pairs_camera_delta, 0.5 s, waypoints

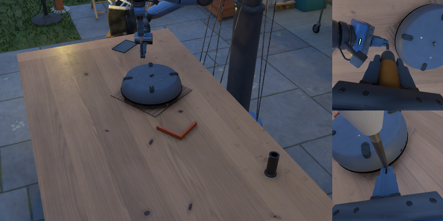R -125 -294 2080, -4 97 -22, -100 -3 5, 2. L -130 -414 1974, 3 81 58, 12 58 -81, 34. Base. Camera 1855, -1 -81 -59

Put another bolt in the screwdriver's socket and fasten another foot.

R: position x=+0 y=-4 z=-2 grip=-2 | L: position x=+0 y=-1 z=-1 grip=-12 | base forward=+0 left=+0 turn_left=+0.0
